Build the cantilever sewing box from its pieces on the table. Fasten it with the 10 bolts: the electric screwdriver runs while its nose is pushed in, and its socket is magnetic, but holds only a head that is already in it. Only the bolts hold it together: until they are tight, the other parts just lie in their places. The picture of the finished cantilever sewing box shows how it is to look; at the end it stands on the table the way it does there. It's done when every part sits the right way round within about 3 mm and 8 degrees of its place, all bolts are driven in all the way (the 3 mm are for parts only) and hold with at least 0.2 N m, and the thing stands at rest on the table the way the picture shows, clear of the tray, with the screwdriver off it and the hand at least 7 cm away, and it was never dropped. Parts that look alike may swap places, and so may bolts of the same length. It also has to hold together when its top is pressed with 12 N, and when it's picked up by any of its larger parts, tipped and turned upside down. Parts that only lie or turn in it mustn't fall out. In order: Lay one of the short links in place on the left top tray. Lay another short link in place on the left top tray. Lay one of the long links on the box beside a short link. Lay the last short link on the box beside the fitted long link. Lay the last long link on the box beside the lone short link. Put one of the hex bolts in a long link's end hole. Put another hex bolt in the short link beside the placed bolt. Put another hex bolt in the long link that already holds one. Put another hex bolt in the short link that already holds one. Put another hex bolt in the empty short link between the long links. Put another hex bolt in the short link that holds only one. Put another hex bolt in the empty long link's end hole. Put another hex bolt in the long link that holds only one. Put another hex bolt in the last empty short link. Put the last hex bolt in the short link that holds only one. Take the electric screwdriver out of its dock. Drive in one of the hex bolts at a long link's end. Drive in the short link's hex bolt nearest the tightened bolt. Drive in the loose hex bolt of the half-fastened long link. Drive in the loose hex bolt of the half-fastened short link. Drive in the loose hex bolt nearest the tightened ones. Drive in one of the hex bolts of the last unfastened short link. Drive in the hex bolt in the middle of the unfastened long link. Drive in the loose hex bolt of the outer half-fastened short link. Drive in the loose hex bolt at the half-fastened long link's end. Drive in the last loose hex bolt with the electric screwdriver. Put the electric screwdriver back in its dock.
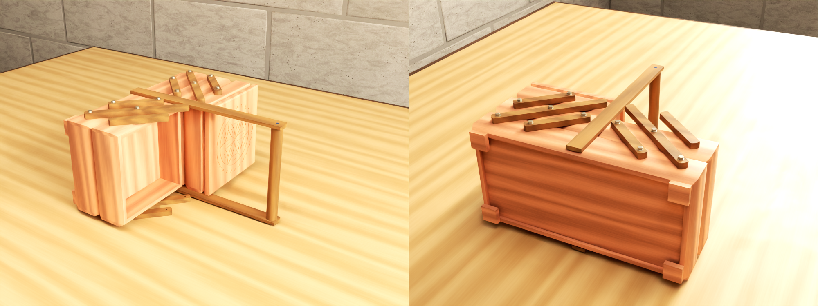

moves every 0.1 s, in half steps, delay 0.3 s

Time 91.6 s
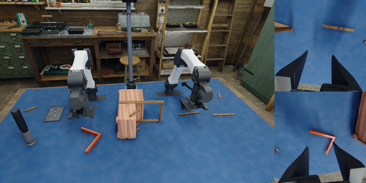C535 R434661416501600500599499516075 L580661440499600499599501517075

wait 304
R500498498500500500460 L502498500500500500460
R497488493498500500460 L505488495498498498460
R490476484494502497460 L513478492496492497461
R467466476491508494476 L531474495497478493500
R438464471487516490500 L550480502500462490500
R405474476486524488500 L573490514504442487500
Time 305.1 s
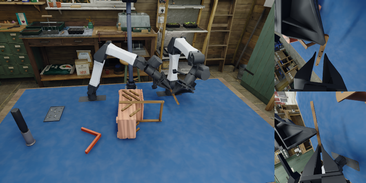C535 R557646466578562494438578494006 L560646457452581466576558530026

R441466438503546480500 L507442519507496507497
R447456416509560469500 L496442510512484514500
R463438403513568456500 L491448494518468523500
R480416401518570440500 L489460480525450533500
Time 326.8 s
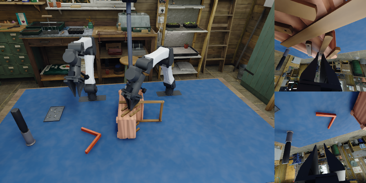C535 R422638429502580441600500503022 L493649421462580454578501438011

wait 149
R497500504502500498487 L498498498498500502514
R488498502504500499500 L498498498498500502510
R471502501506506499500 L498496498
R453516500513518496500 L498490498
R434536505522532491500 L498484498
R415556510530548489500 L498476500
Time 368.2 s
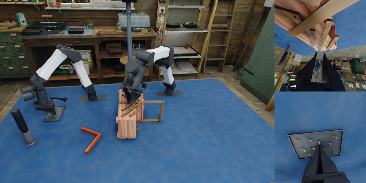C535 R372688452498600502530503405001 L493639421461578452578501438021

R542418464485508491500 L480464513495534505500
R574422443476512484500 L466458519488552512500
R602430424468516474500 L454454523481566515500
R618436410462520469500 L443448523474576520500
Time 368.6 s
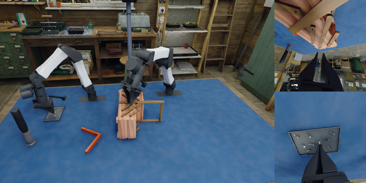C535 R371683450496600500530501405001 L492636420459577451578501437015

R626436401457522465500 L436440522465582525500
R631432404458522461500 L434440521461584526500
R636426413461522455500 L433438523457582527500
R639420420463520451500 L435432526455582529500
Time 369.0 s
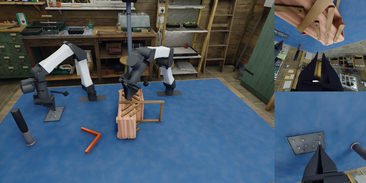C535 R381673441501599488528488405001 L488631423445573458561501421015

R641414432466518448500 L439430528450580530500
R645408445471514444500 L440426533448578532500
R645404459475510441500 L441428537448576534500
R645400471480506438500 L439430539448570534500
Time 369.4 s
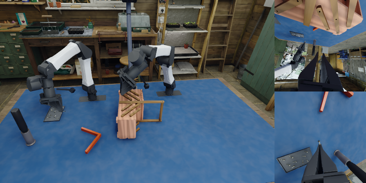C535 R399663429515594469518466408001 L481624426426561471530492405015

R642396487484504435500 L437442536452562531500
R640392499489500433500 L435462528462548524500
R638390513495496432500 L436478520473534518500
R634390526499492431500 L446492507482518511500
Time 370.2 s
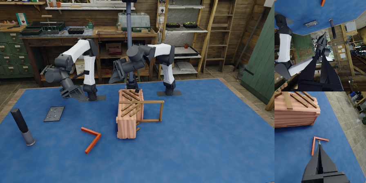C535 R439638423557568454495447415001 L465614435407537500485461409015

R552444531510490465500 L482502499
R531460519508492475500
R518472511505496483500
hold
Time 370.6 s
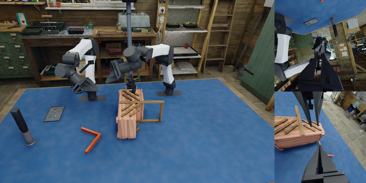C535 R453627430574554459489451414001 L461614436406535501484459410015

hold
hold
hold
hold
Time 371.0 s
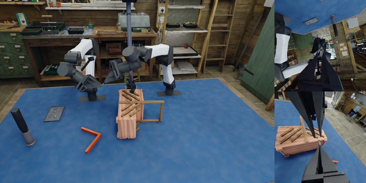C535 R458622433581547464486456411001 L460614436406534501484458411015

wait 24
L493502495
L487504494
L483504493
L481502491
L483502491
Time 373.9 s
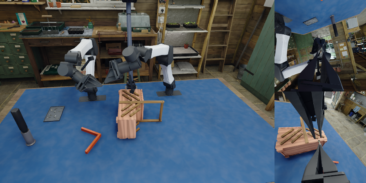C535 R458621433581546464486456411001 L460614436406534501484458411015

L487502492
L491502492
hold
L495498493498496500485
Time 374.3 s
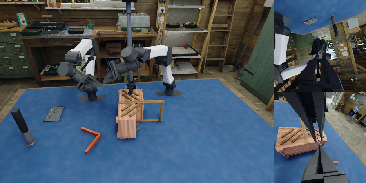C535 R458621433581546464486456411001 L458614436406534501484458410015

hold
L497498495500498500500
R502496502
hold
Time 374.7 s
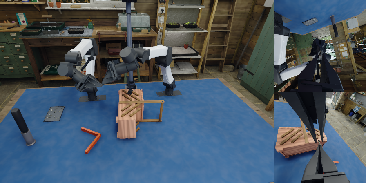C535 R458621433581546464486456411001 L457615436406535501484458410015

hold
hold
hold
hold
hold
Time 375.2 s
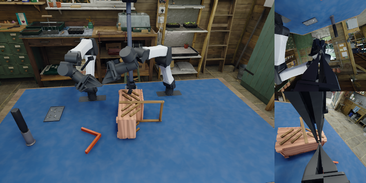C535 R458621432581546464485456411001 L457615435406535500484459410006

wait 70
R501496504501498496514
R501496504501498496508
hold
R503498505500498498500
R501498504
R499498504
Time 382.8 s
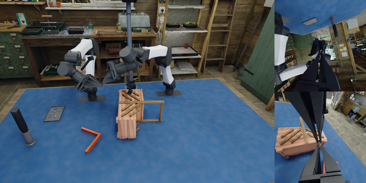C535 R458621432581546464485456411009 L457615435406535500484459410006

R495496505
R490494509
R482492513 L505500495500496500500
R471490517 L522502487505490497500
R463496516504500499506 L538512476513480492500
R457514505512508504500 L545526463523468486500
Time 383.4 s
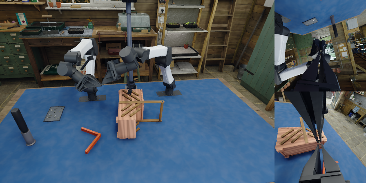C535 R457621432581546463485456412009 L457615435406535500484459410006

R448536493523518510497 L547546451534454479500
R431556476530530517500 L545558447542444477500
R412576467537540524500 L548570443547434475500
R396590467542548529500 L554570444549428476500
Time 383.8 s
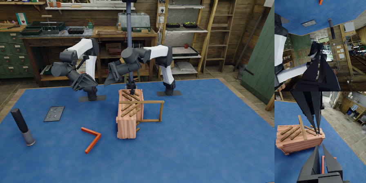C535 R451620432579547461482457411012 L461616432407537495490463408006

R383598472547554532500 L558568445549424476500
R373602481549558533500 L561566447546422477500
R366606492552560531500 L565566452544420479500
R361608505554560529500 L570566457542418481500
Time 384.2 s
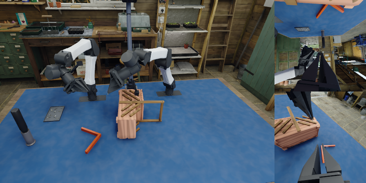C535 R439629428567559456469469410012 L466623424415548479513480403006

R359608517554560529500 L570562459537418482500
R361604532554558527500 L567556460533420483500
R363600542554558527500 L560550465527428486500
R365594555555556525500 L549540474520442491500
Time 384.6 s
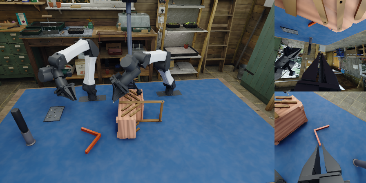C535 R420643426546577455447483417012 L473631416430560462544495411006

R368588565557556526500 L537532484511458496500
R368582577557556526500 L522524489
R373580592557554524500 L513514492
R379576604557554522500 L504500487
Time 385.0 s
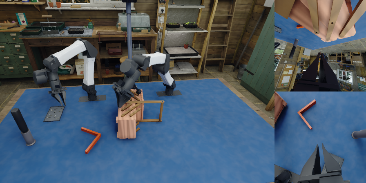C535 R403654430529589464429495430012 L480636412446568451568501426006

R391574608555552521500 L503498484
R406570604552546519500 L505498485
R420568592544540517500
R438568569534530516500 L502494490
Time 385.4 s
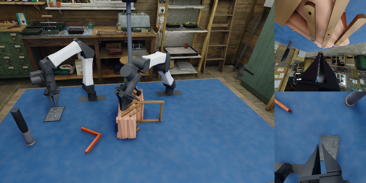C535 R383667443512598485411504454012 L483642411452572449575502434006

R456564547
R471554526513510510500
R478542513
R481528505
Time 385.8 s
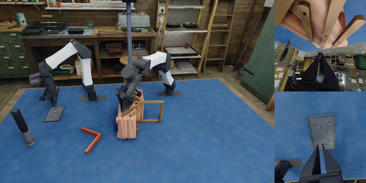C535 R374677456506600505404507473012 L484643410453571448575502434006

R483522503
R488516502
R489512502
hold
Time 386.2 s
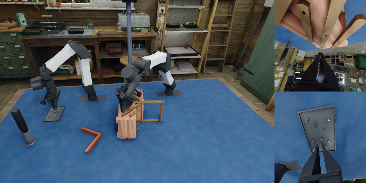C535 R372683459504600508403506476012 L484643410452571448575502434006

hold
hold
hold
hold
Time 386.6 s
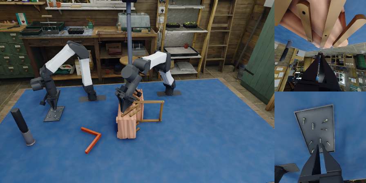C535 R371684459503600508403505477012 L484643410452571448575502434006

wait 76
R498502502
hold
hold
hold
hold
hold
hold
R498508502
R496516501 L496496497
R496522501 L496500497
R496524499 L496502497
R494520499 L497500495
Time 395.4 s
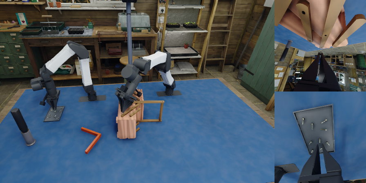C535 R370685459502600508403504477012 L484643410452571448575502434006

R494516499
L497496493
L497498493
L499500496
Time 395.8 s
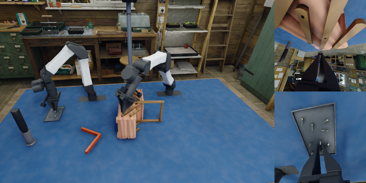C535 R371688459503600508403505476012 L484644410453571448575502434006

R494504501 L499502496
R494504501501500504488
hold
hold
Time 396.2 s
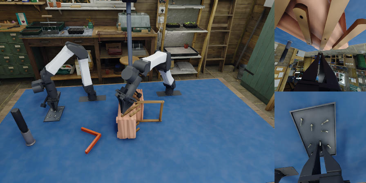C535 R371688459503600508403505476012 L484645410452571448575502434006

hold
hold
hold
hold
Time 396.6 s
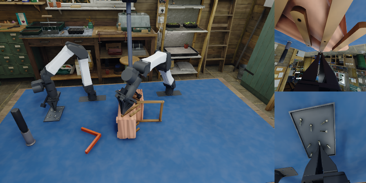C535 R370689459502600508403504476001 L484646410452571448575502434006

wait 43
R498490502
R498470500500500500500 L498492498
R506446489496496499500 L496494499
R516426476490490498500
R542420452483480495500 L498496498
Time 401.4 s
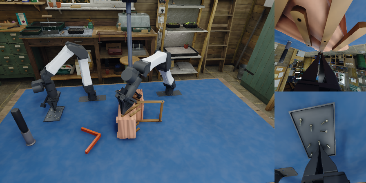C535 R370688459502600508403504476001 L484646410452570448575502434006

R567422426473470491500 L498496498498498502515
R586428407465462488500 L499496496498498502507
R598432399458456487500
R606434398454454486500 L498492498
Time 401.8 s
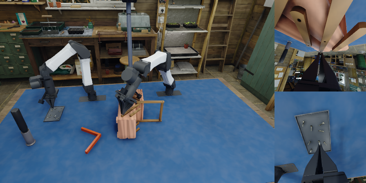C535 R370680455498600504404499473001 L483646410452571448575502434006

R612432401452452486500 L498490498
R617428408452450484500 L500484498
R620422414452450484500 L502476500
R622418425452448482500 L506468503
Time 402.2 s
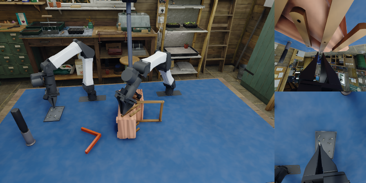C535 R381670442502599487411495455001 L483646410452571448575502434013

R626416436453448480500 L507464507502498500505
R630414449455448480500 L507462509
R636412460455446478500 L504466511504502499497
R638410472455446478500 L498468522502516498500
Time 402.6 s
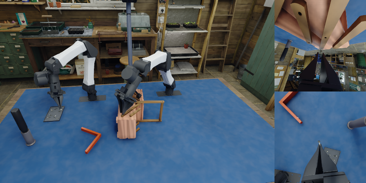C535 R398660429513594468424489436001 L483643409451569446575502434013

R638408484457444477500 L492460537498534500500
R640404497458444475500 L478452547488554502500
R638402509460444475500 L465446553479572505500
R636402523460444473500 L456442556470582509500
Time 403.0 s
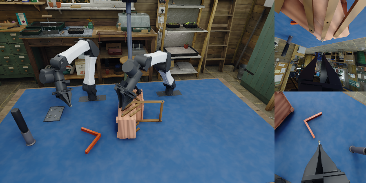C535 R417649423530585456442480421001 L483636409450567445575502434015

R628404535462444471500 L450442557464586512500
R614410543466448472500 L446440558459588515500
R598418547470452475500 L445432560454588519500
R580428544473458477500 L445426560450586522500
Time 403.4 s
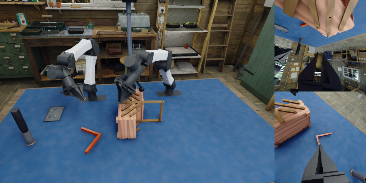C535 R437637423551572453462469413001 L480629415437563455557498418015

R563440539479466482500 L449426564449584526500
R544458530482474485500 L453428565449580526500
R525472518487482490500 L453434561451572528500
L449452550457560525500
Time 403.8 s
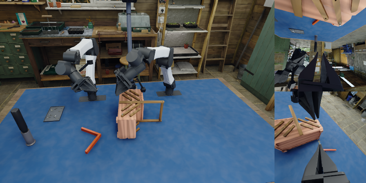C535 R452626430569559458479460411001 L474622423420553473523486404015

L443474539466546519500
L444486521477530514500
L452492508486516510500
R504494501 L464498500491506507500
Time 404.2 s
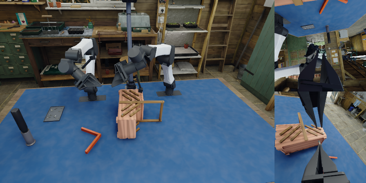C535 R457621433576553462486456411001 L469615432409541492494468406015

L469498501
L476498500
L480502499
hold
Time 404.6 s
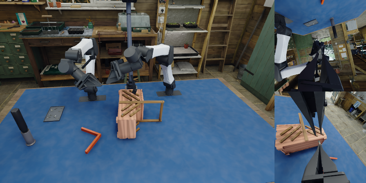C535 R457621433576553462487456411001 L462614435407536500484460410015

L491504494
hold
hold
hold
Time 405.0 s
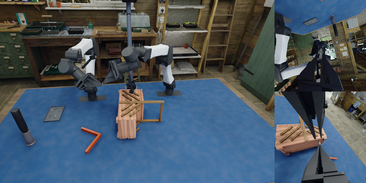C535 R457621433576552462487456411001 L459614436406535501484458411015

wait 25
L495500495
L490498496
L488498498
L486500498
L486502498
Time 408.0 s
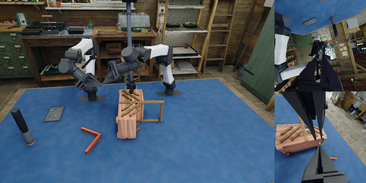C535 R458621433576552462487456411001 L458614436406535500484458411015

L488504496
hold
L495504495
L497502495502498500485
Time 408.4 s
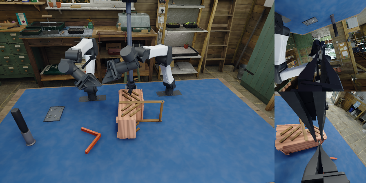C535 R458621433576552462487456411001 L457614436406534500484458411015

hold
hold
L497500495500498500500
hold
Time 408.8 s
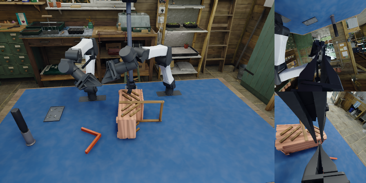C535 R458621433576552462487456411001 L456614436406535500484458411013

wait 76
R502496502498498498514
R502496502498498498508
hold
hold
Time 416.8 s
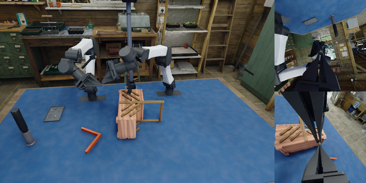C535 R457621433576552462487455412001 L456614436406535500484458410006

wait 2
R499496504
R493494507
R484490510 L501502496500498500500
R475488516 L517506493507490495500
R468488521498496500506 L535514486516482490500
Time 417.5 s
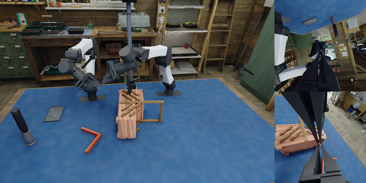C535 R457621433576552461486455412009 L456614436406535500484458410006

R465506518490494509500 L544528477525468484500
R462526512481490519497 L552544468536456478500
R453546502466486531500 L555560464545442473500
R442562496455482541500 L559568461552432470500
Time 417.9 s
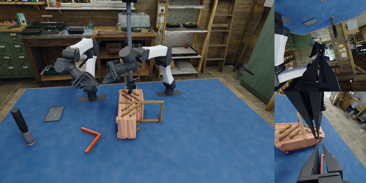C535 R453619433575552459485453413015 L458615435407536498487461409006

R426578492444480554500 L565574460554424468500
R413588490437476565500 L571574463554418468500
R400594490433472572500 L579572466552414468500
R394598491434468578500 L582570471550412470500
